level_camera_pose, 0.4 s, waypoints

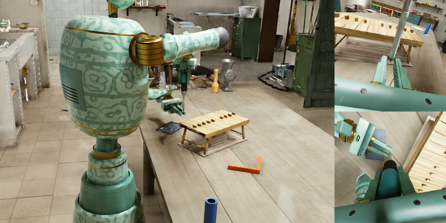R 97 477 1769, 1 100 0, 97 -1 -25, 31. L 92 644 1780, 53 17 -83, -84 0 -54, 15. Base. Camera 1507, 1 34 94, 100 -2 0
R524619692501600500597499475031 L523661695553517417416500446015 B500500500

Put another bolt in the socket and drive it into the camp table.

R524617692501600500597499475000
